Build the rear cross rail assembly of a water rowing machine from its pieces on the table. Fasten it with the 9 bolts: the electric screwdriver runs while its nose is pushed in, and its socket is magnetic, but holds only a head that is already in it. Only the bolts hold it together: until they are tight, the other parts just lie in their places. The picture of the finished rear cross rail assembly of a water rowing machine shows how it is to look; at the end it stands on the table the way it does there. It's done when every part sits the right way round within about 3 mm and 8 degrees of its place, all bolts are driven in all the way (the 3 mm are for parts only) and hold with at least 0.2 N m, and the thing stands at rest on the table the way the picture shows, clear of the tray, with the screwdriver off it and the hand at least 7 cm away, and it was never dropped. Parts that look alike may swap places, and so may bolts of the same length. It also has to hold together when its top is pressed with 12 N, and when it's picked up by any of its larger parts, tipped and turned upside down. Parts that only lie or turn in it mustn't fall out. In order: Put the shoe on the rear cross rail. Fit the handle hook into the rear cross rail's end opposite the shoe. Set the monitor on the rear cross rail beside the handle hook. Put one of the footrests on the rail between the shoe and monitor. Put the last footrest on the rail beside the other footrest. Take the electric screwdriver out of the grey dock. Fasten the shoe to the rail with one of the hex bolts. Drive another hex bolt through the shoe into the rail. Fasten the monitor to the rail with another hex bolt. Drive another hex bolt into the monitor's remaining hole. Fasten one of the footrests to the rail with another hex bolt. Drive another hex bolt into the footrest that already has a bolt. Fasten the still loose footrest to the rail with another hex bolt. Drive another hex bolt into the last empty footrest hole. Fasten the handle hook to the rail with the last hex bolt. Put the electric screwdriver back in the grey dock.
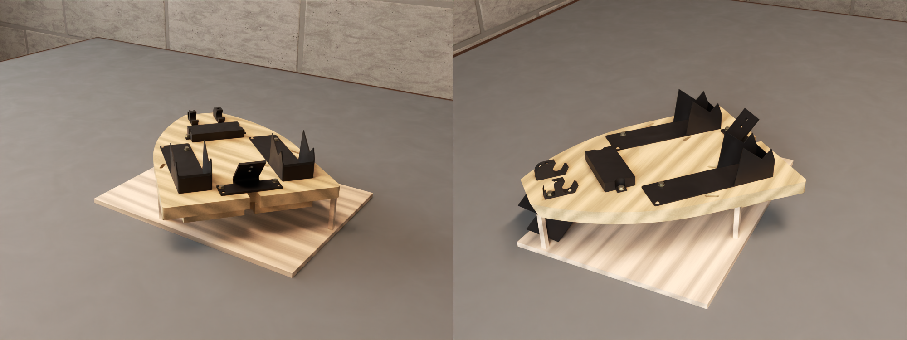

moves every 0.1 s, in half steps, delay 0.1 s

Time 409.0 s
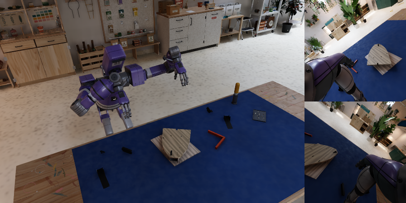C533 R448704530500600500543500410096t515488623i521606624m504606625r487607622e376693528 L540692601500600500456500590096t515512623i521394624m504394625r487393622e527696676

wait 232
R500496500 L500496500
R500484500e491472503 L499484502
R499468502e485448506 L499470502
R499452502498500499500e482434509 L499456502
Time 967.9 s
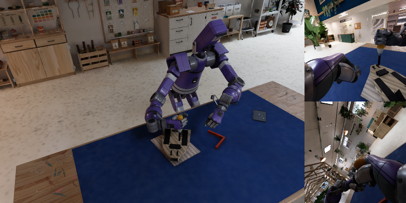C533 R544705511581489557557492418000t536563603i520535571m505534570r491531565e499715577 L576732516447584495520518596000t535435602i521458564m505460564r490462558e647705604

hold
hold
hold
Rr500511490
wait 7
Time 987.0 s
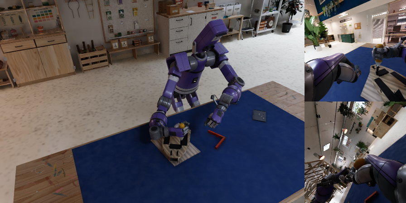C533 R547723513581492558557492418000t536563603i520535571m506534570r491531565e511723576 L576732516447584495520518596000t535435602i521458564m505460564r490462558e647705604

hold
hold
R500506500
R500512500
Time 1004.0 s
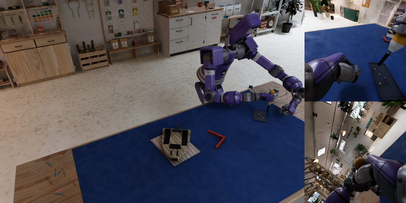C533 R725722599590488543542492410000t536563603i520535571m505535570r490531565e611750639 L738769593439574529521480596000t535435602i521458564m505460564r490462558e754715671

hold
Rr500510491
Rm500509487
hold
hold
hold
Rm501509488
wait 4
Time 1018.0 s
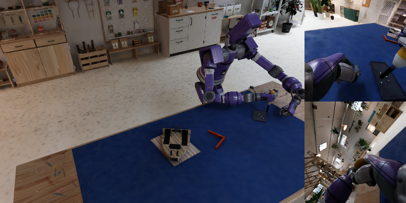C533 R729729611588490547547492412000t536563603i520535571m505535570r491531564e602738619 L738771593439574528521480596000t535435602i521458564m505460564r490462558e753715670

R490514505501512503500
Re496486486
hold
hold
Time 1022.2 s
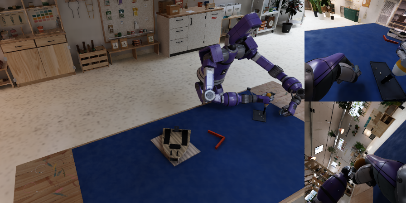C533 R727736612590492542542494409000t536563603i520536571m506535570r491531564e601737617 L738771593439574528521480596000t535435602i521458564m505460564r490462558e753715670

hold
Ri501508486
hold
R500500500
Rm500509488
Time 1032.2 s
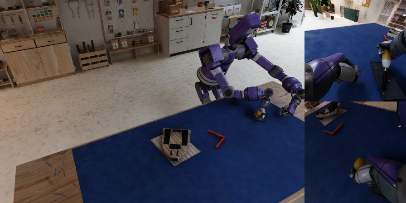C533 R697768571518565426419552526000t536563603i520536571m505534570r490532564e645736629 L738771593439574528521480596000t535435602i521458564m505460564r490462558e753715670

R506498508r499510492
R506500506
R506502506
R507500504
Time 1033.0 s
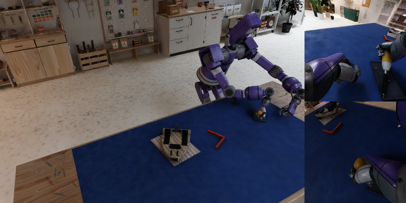C533 R699768573519565426419553526000t536563603i520536571m506534570r490532564e647736630 L738771593439574528521480596000t535435602i521458564m505460564r490462558e753715670

R508498501495498496500
R510498501489492490500
R510496501482488484500e466520501
R510492501478486478500m500509488
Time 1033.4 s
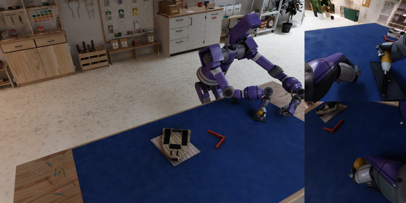C533 R701768573525561424421558520000t536563603i520536571m506534570r491532564e645737631 L738771593439574529521480596000t535435602i521458564m505460564r490462558e753715670

R512490502476484475500
R514488502475482473500
R512488502475482473500i502508487r499510492e455530523
R511488504473484472500
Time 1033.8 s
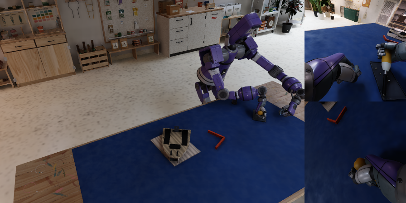C533 R704765572544542421432573501000t536563603i520536571m506534570r491532564e636742632 L738771593439574528521480596000t535435602i521458564m505460564r490462558e753715670

R509486505473484472500
R509486505475484473500
R511486506475482473500
R511486506475482473500m499509488e448508504
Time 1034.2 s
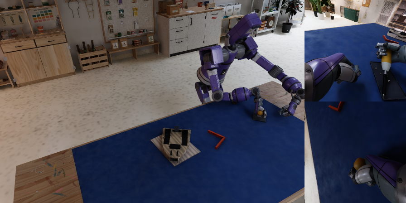C533 R706761573560519423448583480000t536563603i520536571m506535570r491532564e625747635 L738771593439574528521480596000t535435602i521458564m505460564r490462558e753715670

R508486507473482472500r498510491
R508486509475484473500
R505486510475484473500i501508486
R503486509475482473500
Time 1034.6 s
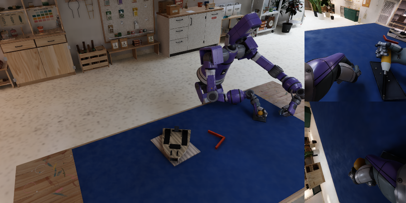C533 R708757574571494430468586460000t536563603i520536571m505534570r491532563e615749636 L738771593439574528521480596000t535435602i521458564m505460564r490462558e753715670

R503486509475482473500m500509488e460502506
R503488511475484473500
R501488511477484474500
R501490509480486479500r499510492
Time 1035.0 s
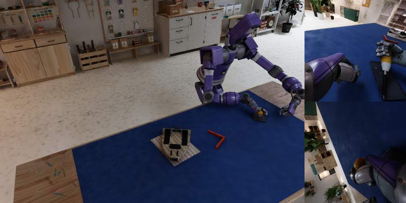C533 R708754577576468443492582443000t536563603i520536571m505534570r490532563e606749637 L738771593439574529521480596000t535435602i521458564m505460564r490462558e753715670

R502494507486492485500
R502502501501504503500
R502508494515514518500
R502512492521520526500
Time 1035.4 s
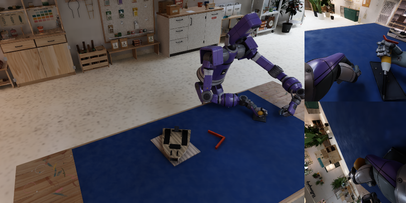C533 R708753577576462448498579439000t536563603i520536571m505534570r491532564e604750639 L738771593439574528521480596000t535435602i521458564m505460564r490462558e753715670

R501512492522522528500e533498488
R499514491524522529500
R498514493524520529500m501509488r500510492
R498514493524520529500
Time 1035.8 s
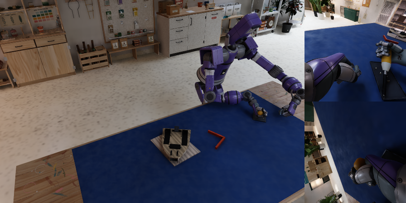C533 R708756575573486433475586455000t536563603i520536571m505534570r491532564e609749636 L738771593439574529521480596000t535435602i521458564m505460564r490462558e753715670

R496514492524520529500
R496514492524520529500
R496512494524522529500m500509488
R495512496522522528500
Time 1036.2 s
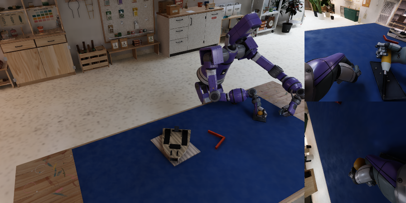C533 R706760573564512424454585474000t536563603i520536571m506534570r491532563e619749636 L738771593439574528521480596000t535435602i521458564m505460564r490462558e753715670

R494512498522520528500r499510492e556482489
R494512498524520529500
R492512498524522529500
R492512499524522529500e553470473
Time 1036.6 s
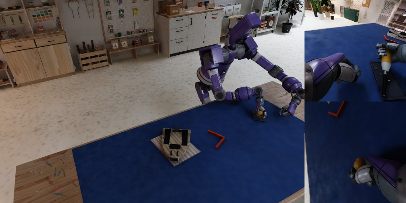C533 R704764573549535421436577494000t536563603i520536571m506534570r491532563e630746634 L738771593439574528521480596000t535435602i521458564m505460564r490462558e753715670

R492512499522522528500
R490512499522522528500
R491510501522520528500r498510492
R492506504520518523500
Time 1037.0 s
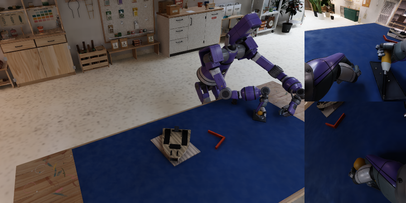C533 R701767573530556423423562515000t536563603i520536571m506534570r491532563e640740631 L738771593439574528521480596000t535435602i521458564m505460564r490462558e753715670

R492502504513514517500m499509488
R491498501
R492492498501504504500i502508486
R490486497
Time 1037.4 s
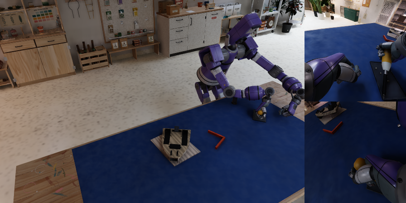C533 R700768573519564426419553525000t536563603i520536571m505534570r490532563e647736630 L738771593439574528521480596000t535435602i521458564m505460564r490462558e753715670

R489480494
R486478491m500509488
R487478489
R493484496
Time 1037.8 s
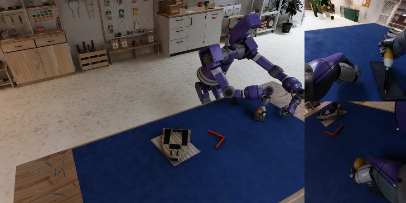C533 R697764571518564425419553525000t536563603i520535571m505534570r490532564e645736629 L738771593439574528521480596000t535435602i521458564m505460564r490462558e753715670

R498494499r500510492
R500498500
hold
Rm501509488
hold
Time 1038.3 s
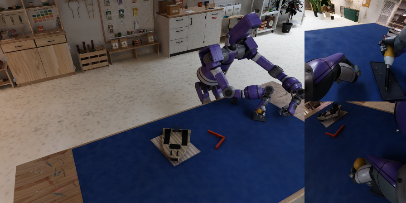C533 R697763571518564425419553525000t536563603i520536571m506534570r491532564e645736628 L738771593439574528521480596000t535435602i521458564m505460564r490462558e753715670

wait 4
Ri501508486
Rm500509488
hold
Rr498510492
hold
hold
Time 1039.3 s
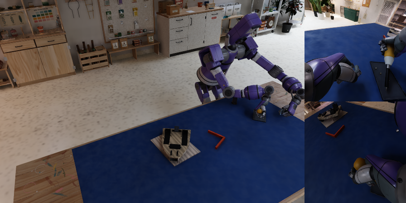C533 R697763571518564425419553525000t536563603i520535571m506534570r491532564e645736628 L738771593439574528521480596000t535435602i521458564m505460564r490462558e753715670

hold
Rm500509489
Rr499509491
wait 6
Rr500510491
hold
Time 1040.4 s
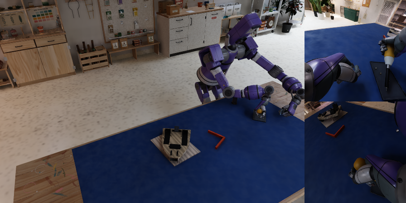C533 R697763571518564425419553525000t536563603i520535571m506535570r490532563e645736628 L738771593439574528521480596000t535435602i521458564m505460564r490462558e753715670

hold
hold
hold
Rm499509488
hold
Ri502508486
hold
Rm500509488
hold
Rr499510492
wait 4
Rm501509488
R498490499r498509491e508504515
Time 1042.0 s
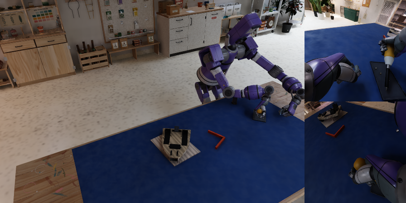C533 R697763571518564425419553525000t536563603i520535571m505534570r491532564e645736628 L738771593439574528521480596000t535435602i521458564m505460564r490462558e753715670

R492480498e516508528
R483476494502500501500e511512531
R468476488499500502500e498514525
R449476481497498503500e484518518 L490496499
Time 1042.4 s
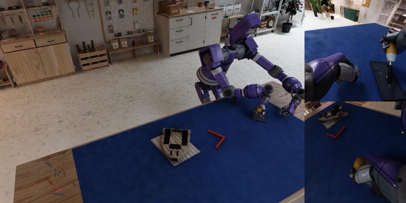C533 R694759570519564426419553525000t536563603i520535571m506534570r490532563e647737632 L738771593439574529521480596000t535435602i521458564m505460564r490462558e753715670

R433470474495498503500e471520512 L473488498500498500500
R418466467494498504500r499510492 L451480496501496498500
R416464466492498506500e454520498 L431472492501492498500
R413462465490496505500i501509487m500509488 L413464488501492498500
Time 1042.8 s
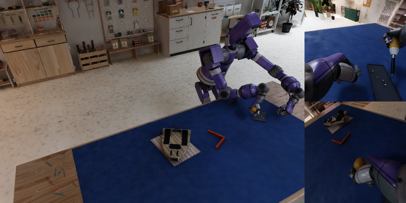C533 R680753564519562423417552521000t536563603i520535571m506534570r490532563e641742634 L731768592439575528519480596000t535435602i521458564m505460564r490462558e754716673

R412462467489496507500e449518500 L405460488501492498500
R414460468487496506500e463516511 L401460487501490498500
R413458465487494508500r500510491e465516512 L399458486501490498500
R412454467484494510500 L397456487501490498500
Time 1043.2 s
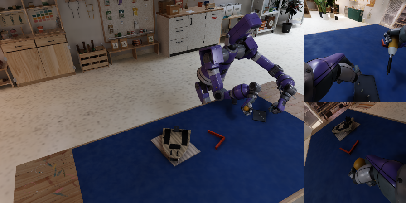C533 R662745557519555419414550513000t536563603i519536571m506534570r491532564e631745635 L712760589439576524512479597000t535435602i521458564m505460564r490462558e755716675

R414452468482494511500 L397456487501490498500
R418450469482492511500 L397460487503490499500
R418452473482492511500i502508487e426502488 L399460488503490499500
R421452478480492510500 L401460488501490498500
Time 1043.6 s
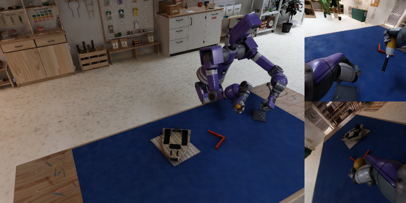C533 R644735549521546414410544502000t536563603i519536571m506534570r491532563e620747633 L690751586439576521505478597000t535435602i521458564m505460564r490462558e753715669

R422448481477490511500e441508512 L398460490501492498500e468488451
R425448484477488513500e434504514 L400460490501492498500
R427448486475488513500m499509489 L402458491501490496500
R428450489472490514500r499510491e407492514 L402460491501490496500
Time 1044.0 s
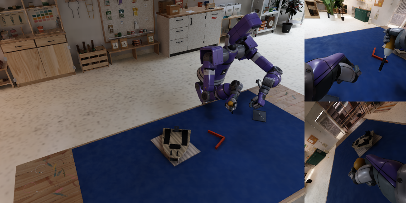C533 R629724545524533409407535488000t536563603i520536571m506534570r491532563e605748634 L669743583439577517498477597000t535435602i521458564m505460564r490462558e746713659

R430452494472488514500 L402460491501490498500
R434454497472488516500 L402460491501490498500
R435454500469486517500 L402458491501490498500
R438458503469486517500 L406462490503492499500
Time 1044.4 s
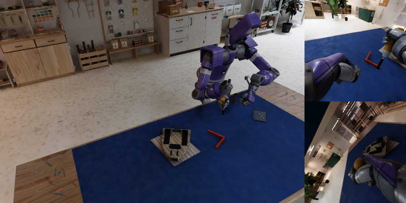C533 R615713543530516406406521474000t536563603i520536571m505534570r491532563e586746639 L649734581439578514491476597000t535435602i521458564m505460564r490462558e733710648

R439460507467484517500m500509489 L416466492501492498500e438468459
R446466510470486515500r498510492 L439476493501494498500e458462467
R454472512474488515500 L463484496e476466477
R465482510481492513500 L482492498500498500500
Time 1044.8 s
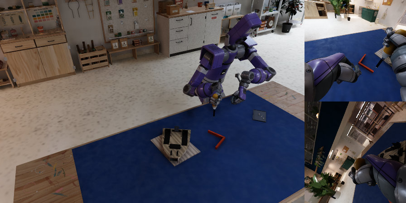C533 R603705545539498408408503461000t536563603i520535571m505534570r491532563e569741649 L633728579440579511486475596000t535435602i521458564m505460564r490462558e721704640

R477488505487494508500m501509488
R491494503 L498500499
hold
hold
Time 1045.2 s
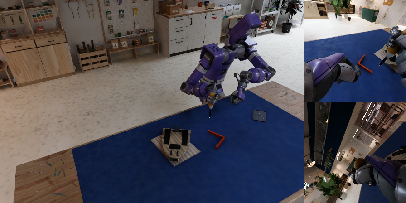C533 R599703546543492410410496457000t536563603i520536571m506534570r490532563e564739656 L632728579440579511485475596000t535435602i521458564m505460564r490462558e719702638

R500500500499500502500r500510491
Rm500509489
hold
Rr499509491
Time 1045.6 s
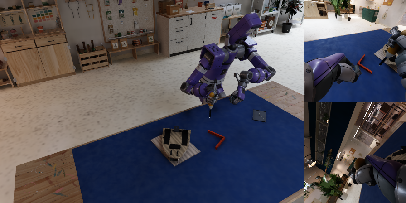C533 R599703546543492410410495457000t536563603i520536571m506534569r491532564e564739656 L632728579439579511485475596000t535435602i521458564m505460564r490462558e719702638

hold
B500498500
B500495500
B500491500
B500487500
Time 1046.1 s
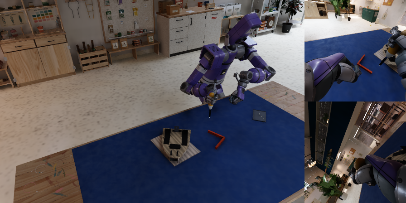C533 R598703545543492410410495457000t536563603i520536571m506534569r491532564e563739656 L631728578439579511485475596000t535435602i521458564m505460564r490462558e718702638

Rm500510490 B500484500
Rr499509490 B500481500
B500478500
Ri501508487 B500475500
